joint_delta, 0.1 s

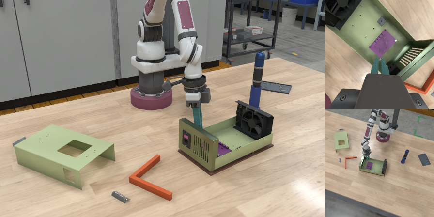R joints 10 34 111 4 37 -74, 395 -43 70, 9 10 -99, 68 -73 -2, 6. Camera 1120 -579 583, -78 44 -44, 49 87 0

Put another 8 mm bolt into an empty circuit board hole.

R501526503520465495494
